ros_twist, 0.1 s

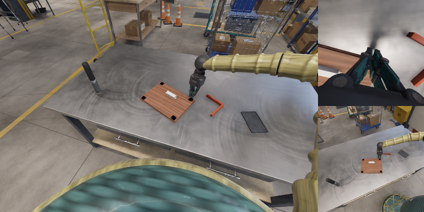R 790 -95 36, -5 3 -100, -50 -87 0, 6. Camera 126 14 663, 63 12 -77, 19 -98 0

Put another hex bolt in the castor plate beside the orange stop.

twist: {linear: {x: 0.001, y: 0.001, z: -0.013}, angular: {x: 0.00, y: 0.00, z: 0.00}}
gripper: {position: 0.000}
